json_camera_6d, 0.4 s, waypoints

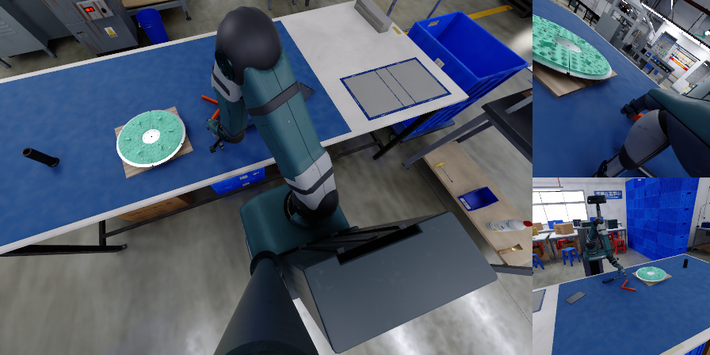R -233 -185 814, -22 27 94, -56 -82 10, 96, tips 15 -12 123, 21 103 125, 4 106 126. Base. Camera 721, 0 -36 -93
{"arm": {"position": [-0.233, -0.185, 0.814], "rotation": [-0.796, 0.505, -0.334, -0.562, -0.821, 0.098], "gripper": 0.096, "thumb": [0.015, -0.012, 0.123], "index": [0.021, 0.103, 0.125], "middle": [0.004, 0.106, 0.126]}, "base": [0.000, 0.000, 0.000]}

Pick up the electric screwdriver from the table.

{"arm": {"position": [-0.206, -0.209, 0.789], "rotation": [-0.816, 0.499, -0.291, -0.553, -0.821, 0.143], "gripper": 0.061, "thumb": [0.016, 0.010, 0.125], "index": [0.022, 0.086, 0.126], "middle": [0.004, 0.084, 0.126]}, "base": [0.000, 0.000, 0.000]}
